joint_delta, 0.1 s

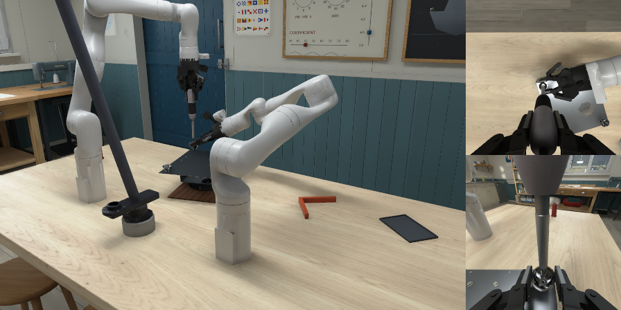R joints -5 76 -67 83 1 35 88, 460 166 147, -30 84 -45, 94 34 0, 34. L joints 6 17 -22 82 7 83 -28, 454 176 343, 0 1 -100, 0 -100 -1, 31. Camera -679 -907 599, 75 58 -31, 61 -79 -2

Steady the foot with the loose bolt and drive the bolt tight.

R497505497503500496505490 L500500500499500501500490
